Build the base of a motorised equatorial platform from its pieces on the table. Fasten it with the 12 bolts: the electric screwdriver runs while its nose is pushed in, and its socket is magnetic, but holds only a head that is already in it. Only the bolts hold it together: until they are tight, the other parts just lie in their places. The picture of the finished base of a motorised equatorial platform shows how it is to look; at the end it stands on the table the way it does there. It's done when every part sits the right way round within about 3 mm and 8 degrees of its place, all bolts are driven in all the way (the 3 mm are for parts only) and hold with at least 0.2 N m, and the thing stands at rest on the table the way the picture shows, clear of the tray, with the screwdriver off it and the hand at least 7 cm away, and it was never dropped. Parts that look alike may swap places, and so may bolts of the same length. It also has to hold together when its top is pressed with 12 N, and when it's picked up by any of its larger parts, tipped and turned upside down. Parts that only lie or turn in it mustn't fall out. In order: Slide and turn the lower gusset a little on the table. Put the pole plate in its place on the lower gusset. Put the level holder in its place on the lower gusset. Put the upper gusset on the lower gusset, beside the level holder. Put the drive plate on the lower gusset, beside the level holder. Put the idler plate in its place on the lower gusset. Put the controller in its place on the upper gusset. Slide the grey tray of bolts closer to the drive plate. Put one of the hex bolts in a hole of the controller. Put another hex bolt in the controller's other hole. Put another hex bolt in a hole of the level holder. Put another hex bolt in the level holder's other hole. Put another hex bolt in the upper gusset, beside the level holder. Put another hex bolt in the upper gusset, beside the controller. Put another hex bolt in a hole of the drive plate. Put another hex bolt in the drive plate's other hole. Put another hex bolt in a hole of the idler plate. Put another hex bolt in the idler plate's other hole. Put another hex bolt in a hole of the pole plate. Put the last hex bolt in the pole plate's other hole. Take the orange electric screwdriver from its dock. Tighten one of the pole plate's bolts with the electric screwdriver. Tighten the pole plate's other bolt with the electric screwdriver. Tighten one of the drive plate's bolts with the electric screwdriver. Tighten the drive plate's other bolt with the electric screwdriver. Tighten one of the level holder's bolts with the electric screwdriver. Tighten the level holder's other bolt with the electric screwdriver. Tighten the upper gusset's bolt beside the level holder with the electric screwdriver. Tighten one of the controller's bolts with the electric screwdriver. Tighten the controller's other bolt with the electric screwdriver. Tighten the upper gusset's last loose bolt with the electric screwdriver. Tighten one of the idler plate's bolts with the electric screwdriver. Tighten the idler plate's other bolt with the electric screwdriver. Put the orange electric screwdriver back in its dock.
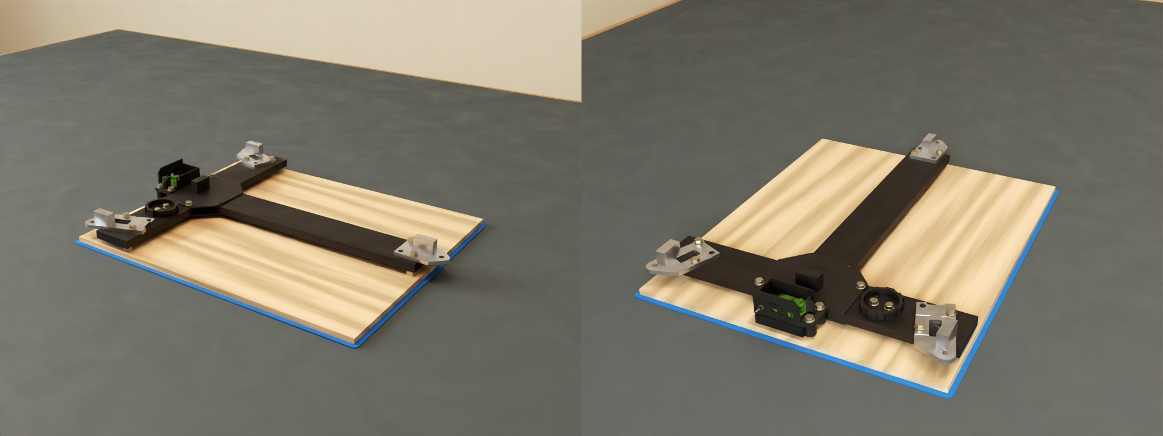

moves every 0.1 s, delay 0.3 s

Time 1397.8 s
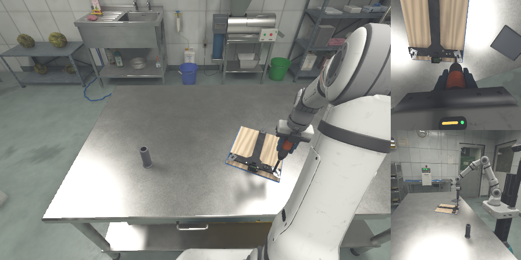C543 R588642372499600499596500473036e557527305 E500543

hold
hold
hold
hold
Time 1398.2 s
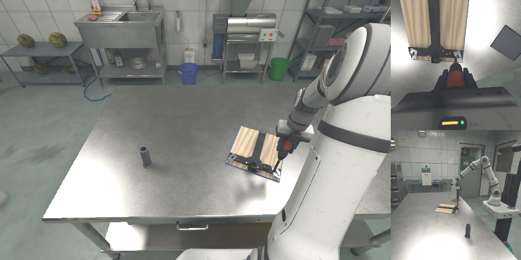C543 R588642372499600499596500473036e557527305 E500543

hold
hold
hold
hold
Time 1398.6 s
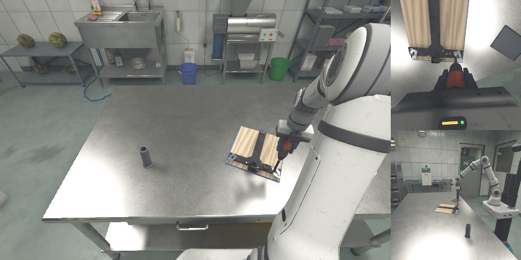C543 R588642372499600499596500473036e557527305 E500543

hold
hold
hold
hold
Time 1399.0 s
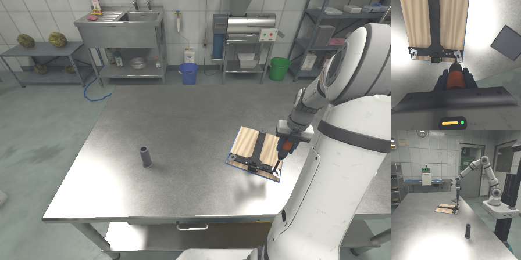C543 R588642372499600499596500473036e557527305 E500543

hold
hold
hold
hold
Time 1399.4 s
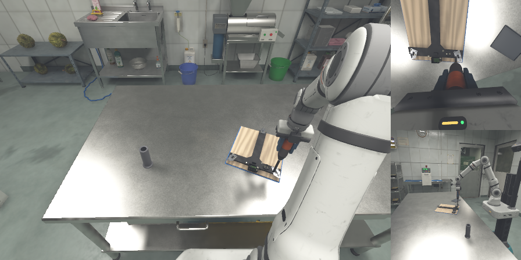C543 R588642372499600499596500473036e557527305 E500543

hold
hold
hold
hold
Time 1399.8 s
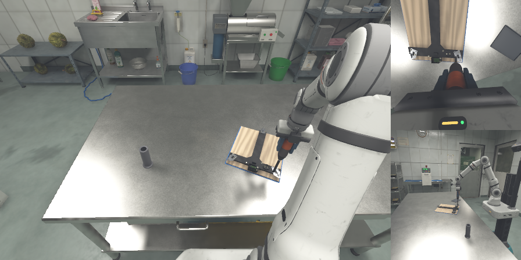C543 R588642372500600499596500473036e557527305 E500543

hold
hold
hold
hold
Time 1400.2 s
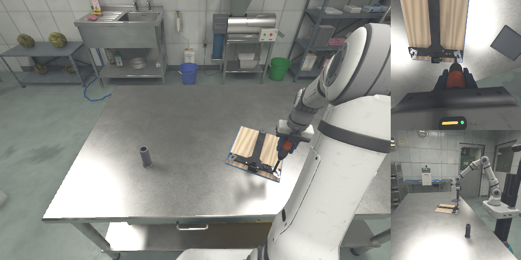C543 R588642372500600499596500473036e557527305 E500543

hold
hold
hold
hold
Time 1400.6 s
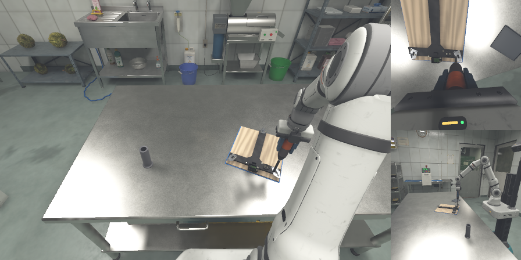C543 R588642372499600499596500473036e557527305 E500543

hold
hold
hold
hold
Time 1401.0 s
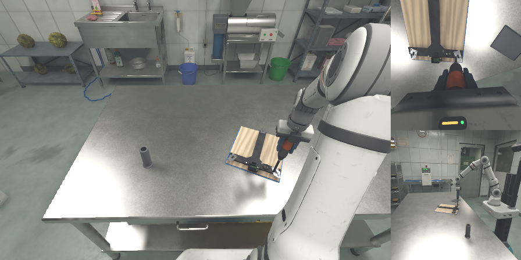C543 R588642372499600499596500473036e557527305 E500543

hold
hold
hold
hold
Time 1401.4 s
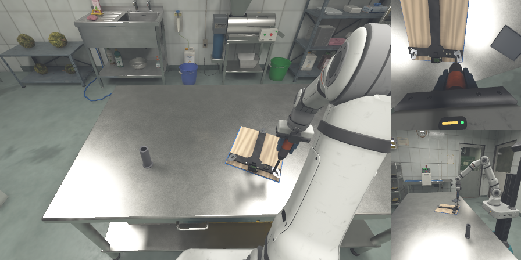C543 R588642372499600499596500473036e557527305 E500543

hold
hold
hold
hold
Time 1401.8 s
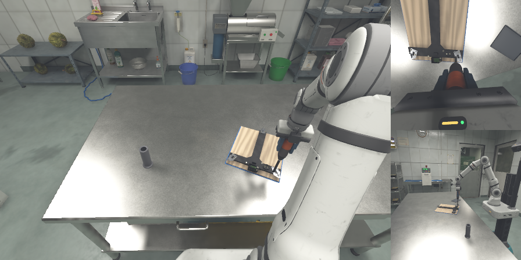C543 R588642372499600499596500473036e557527305 E500543

R500501500
R500498500
R501494500
R500489500
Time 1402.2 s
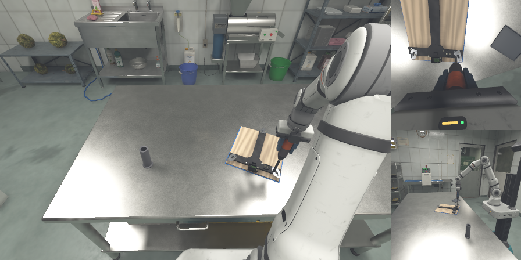C543 R588642372499600499596500473036e557527305 E500543

R499483501
R497484503
R493488510
R489491515
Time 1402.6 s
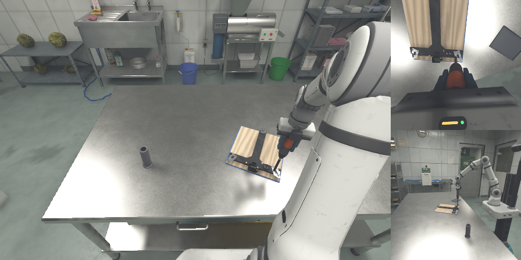C543 R588638372499600499596500473036e556525302 E500543

R489495515
R493498511
R496499505
R499499502
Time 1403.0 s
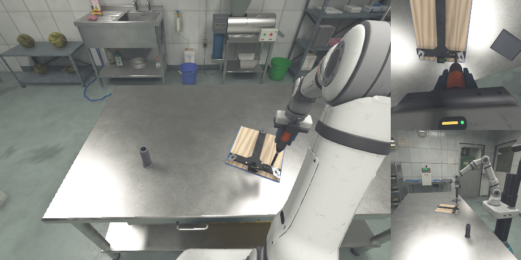C543 R585634376500600499596500473036e555525303 E500543

R500499500
hold
hold
hold
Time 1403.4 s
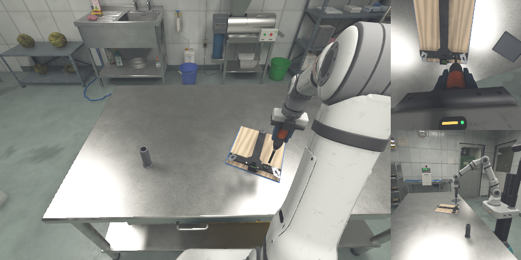C543 R584634378499600499596500473036e555526305 E500543

hold
hold
hold
hold
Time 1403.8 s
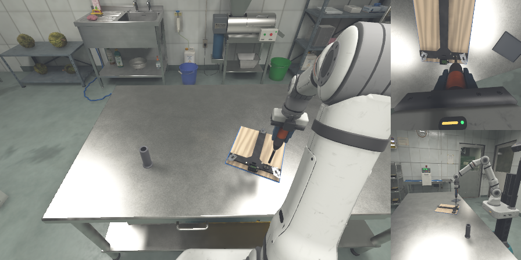C543 R583634378499600499596500473036e555526305 E500543

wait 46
R500500500
R500503499
R500506498
R500509498
R500509498
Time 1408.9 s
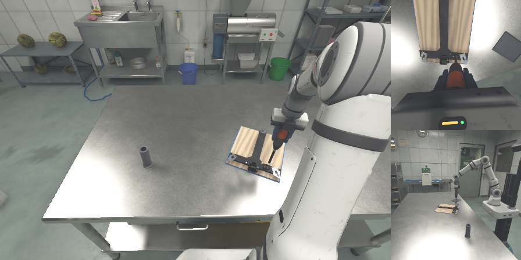C543 R584634378499600499596500473036e555526305 E500543

R500507499
R500504499
R500503499
R500502500
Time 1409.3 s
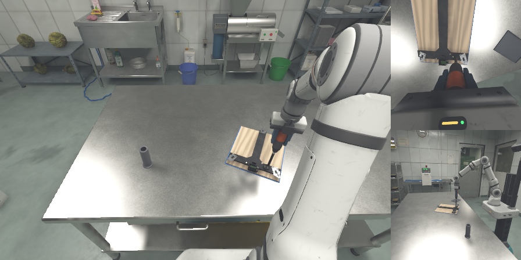C543 R584638378499600499596500473036e555527306 E500543

R500501500
hold
R499500499
R499500498
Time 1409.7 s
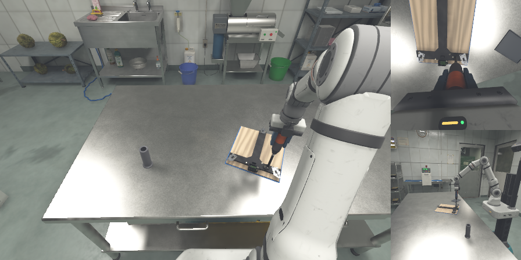C543 R584640378499600499596500473036e556527307 E500543

R500500497
hold
R500501498
hold
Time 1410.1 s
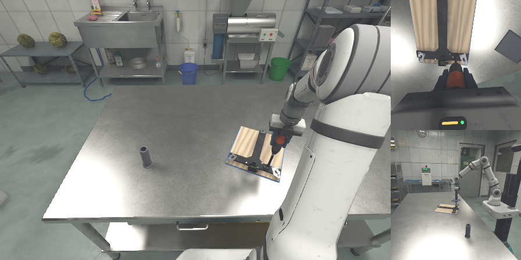C543 R583640377500600499596500473036e555527307 E500543

hold
hold
R500502499
R500503499
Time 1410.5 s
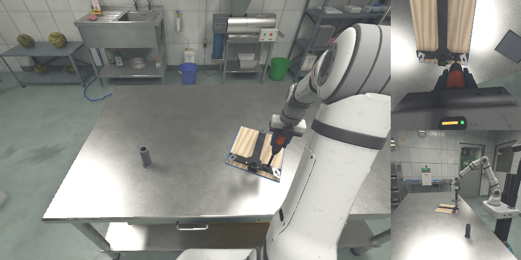C543 R584640377500600500596500473036e556527306 E500543

R500503500
hold
R500503499
hold
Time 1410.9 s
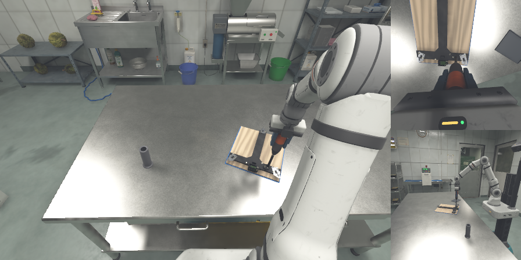C543 R584641377499600500596501473036e556527306 E500543

R500503499
hold
hold
R500503499
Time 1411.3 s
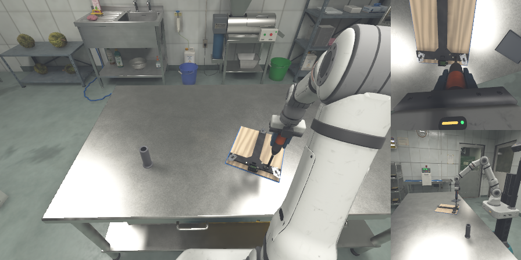C543 R584641377499600500596501473036e556527307 E500543

hold
hold
hold
hold
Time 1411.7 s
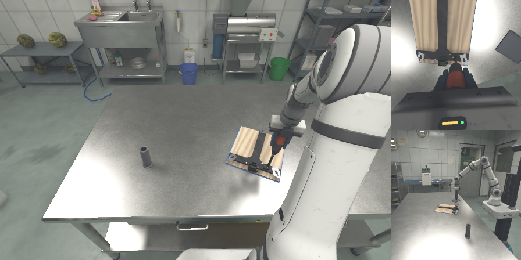C543 R584641377499600500596501473036e556527307 E500543

hold
hold
hold
hold
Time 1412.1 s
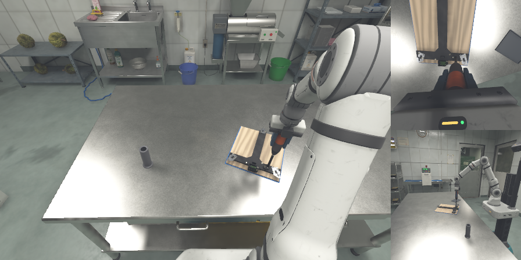C543 R584641377499600500596501473036e556527307 E500543

hold
hold
hold
hold
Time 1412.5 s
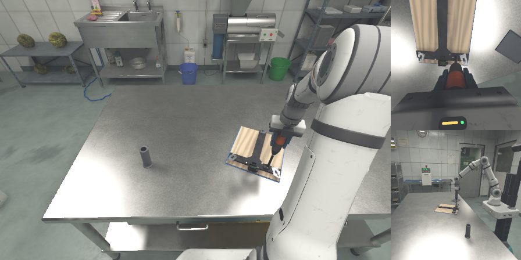C543 R584641377499600500596501473036e556527307 E500543

hold
R500503499
R500504499
hold
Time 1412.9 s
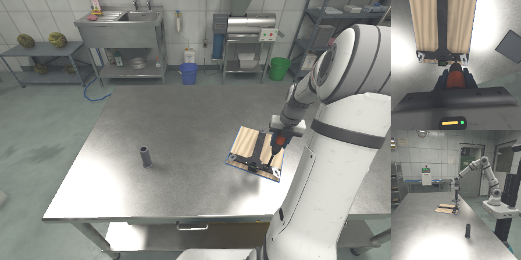C543 R584641377499600500596501473036e556527307 E500543

R501503499
R501503500
hold
R500503500
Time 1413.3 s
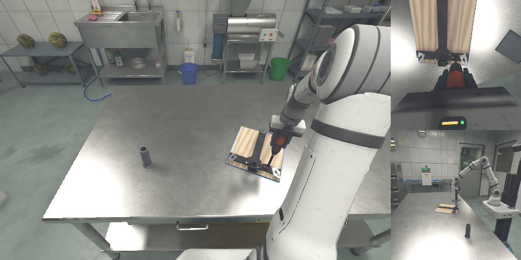C543 R584641377499600500596501473036e556527307 E500543

R499503500
hold
R499503499
hold
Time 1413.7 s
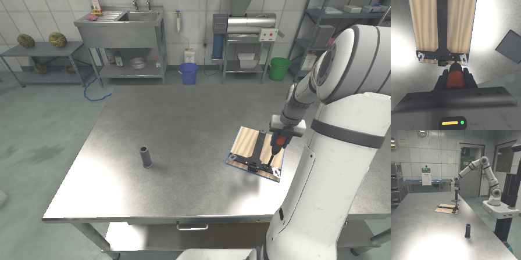C543 R584641377499600499596501473036e556528307 E500543

hold
hold
R500503499
hold
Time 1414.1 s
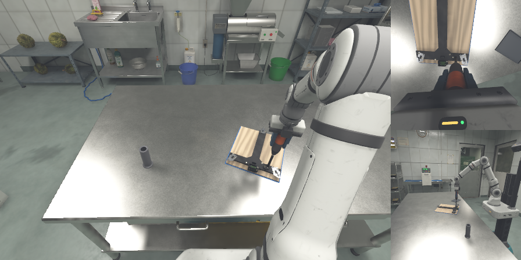C543 R583641377500600500596500473036e556527307 E500543

hold
hold
hold
hold
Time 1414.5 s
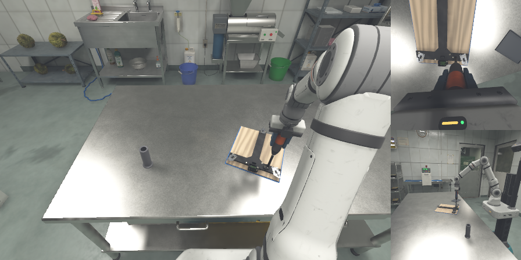C543 R583641377500600500596500473036e556527307 E500543

hold
hold
hold
hold
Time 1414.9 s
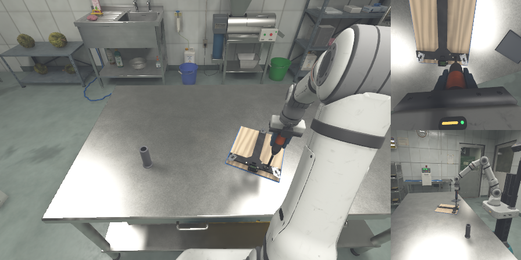C543 R583641377500600500596500473036e556527307 E500543

hold
hold
hold
R500502499
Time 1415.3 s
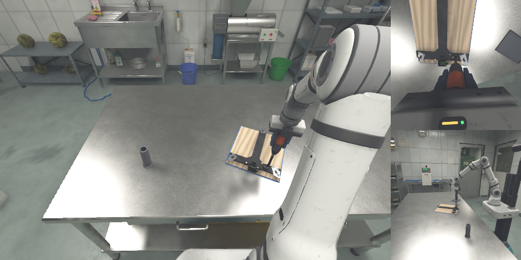C543 R583641377500600500596500473036e556527307 E500543

R500499499
R500495499
R500491499
R500487501
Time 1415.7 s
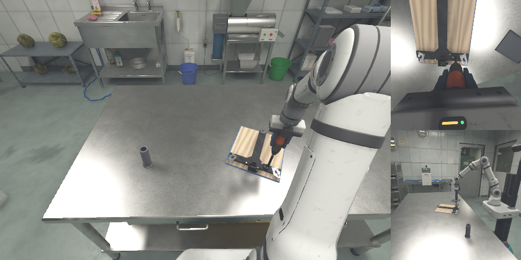C543 R583641377500600500596500473036e556527307 E500543

R500485503
R501488504
R501492504
hold
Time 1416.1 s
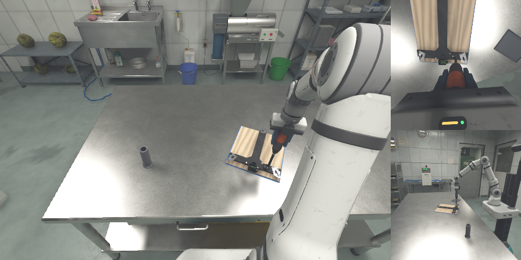C543 R583637377499600499596500473036e555526305 E500543

R500498500
hold
hold
hold
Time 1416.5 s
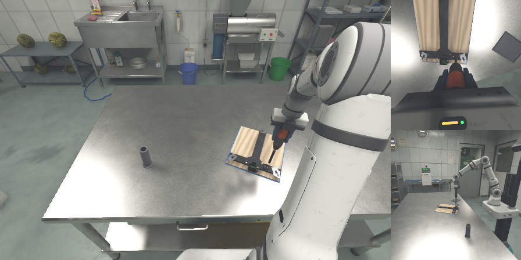C543 R584634379499600499596500473036e555526305 E500543

hold
hold
hold
hold
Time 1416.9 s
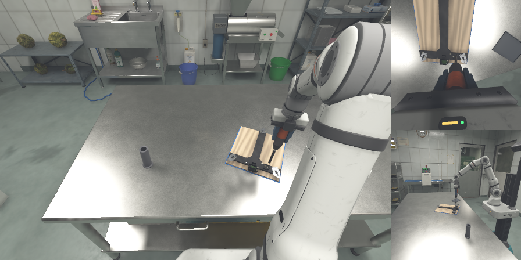C543 R584634378499600499596500473036e555526305 E500543

hold
hold
hold
hold
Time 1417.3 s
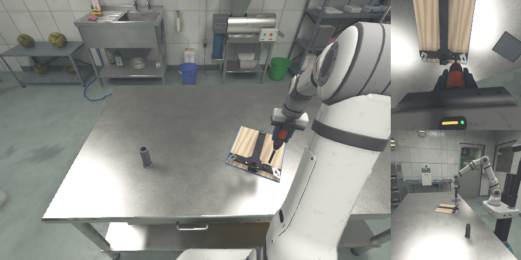C543 R584634378499600499596500473036e555526305 E500543

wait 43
R500501499
R499503499
R499507498
R499509497
R500509498
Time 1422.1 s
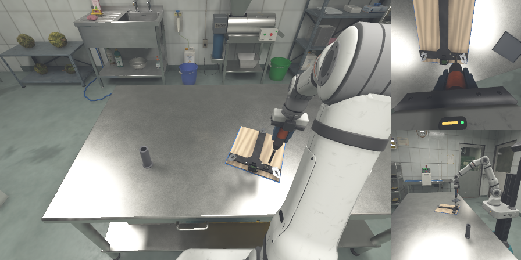C543 R584635378499600499596500473036e555526305 E500543

R500506499
R500504499
R500502499
R500501500
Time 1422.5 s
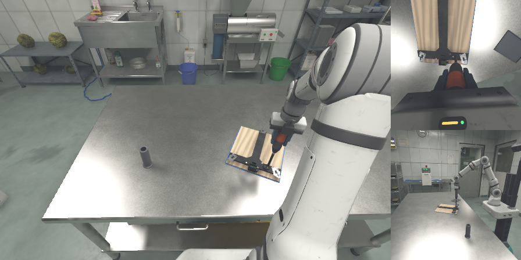C543 R583639378499600499596500473036e555527307 E500543

R500501500
R500500499
hold
R500500498
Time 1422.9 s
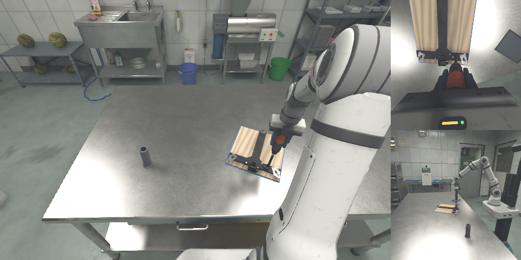C543 R583640377499600499596500473036e556527307 E500543

hold
R500500498
R500501498
hold
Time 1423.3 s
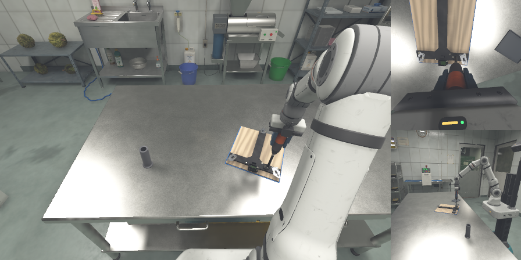C543 R583640377499600499596500473036e556527307 E500543

hold
hold
R500502500
R500503500
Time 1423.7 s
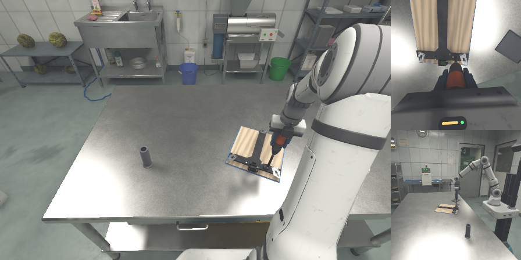C543 R583640377499600500596501473036e556527306 E500543

R500503500
hold
R500503499
hold
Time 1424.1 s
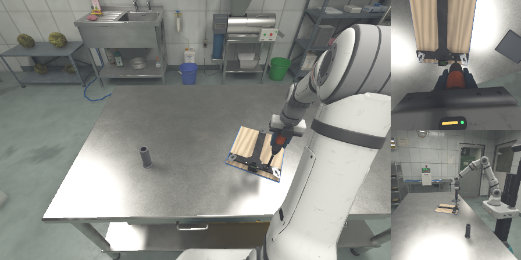C543 R584641377499600500596500473036e556527307 E500543

hold
R500503500
hold
hold
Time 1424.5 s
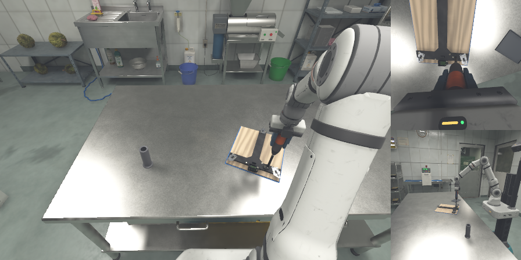C543 R584641377499600500596500473036e556527307 E500543

hold
hold
hold
hold
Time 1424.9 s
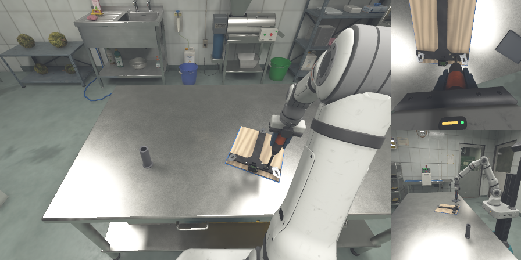C543 R584641377499600499596500473036e556527307 E500543

hold
hold
hold
hold
